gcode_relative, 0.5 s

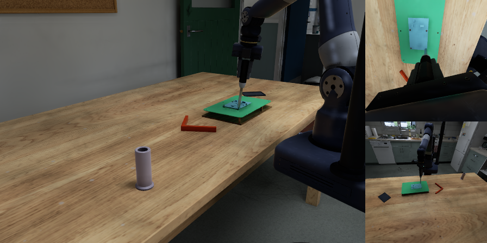R 501 -42 183, 12 1 -99, -78 -61 -11, 28. Base. Camera -385 862 417, 78 -53 -33, -57 -82 -1

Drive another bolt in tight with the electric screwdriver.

G91 G1 X-0.7 Y1.4 Z-1.5 A0.0 B0.0 C0.0 S0.0
